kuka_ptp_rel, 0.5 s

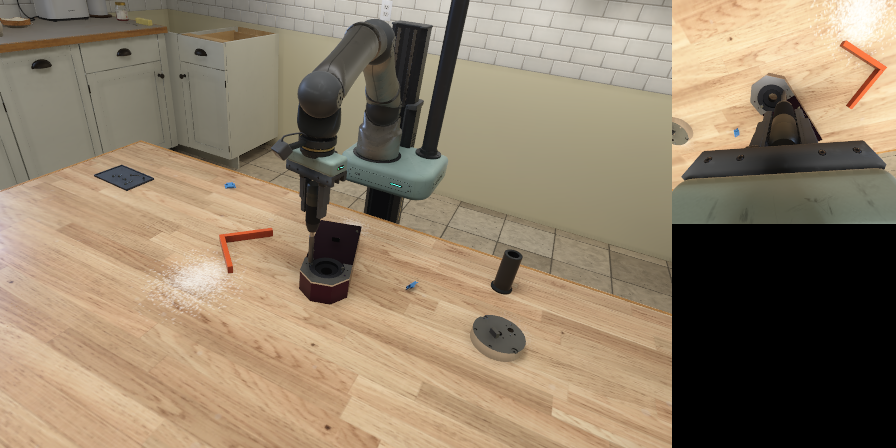R joints -12 47 -3 56 3 78 19, 692 119 193, 1 0 -100, -18 -98 -1, 30. Torso joints 430. Base. Camera 1334 464 617, -77 -35 -53, -46 88 8

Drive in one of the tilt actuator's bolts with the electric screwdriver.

PTP_REL {A1 -0.01, A2 0.30, A3 0.02, A4 0.86, A5 0.01, A6 -1.14, A7 -0.03}
GRIP(0.0)
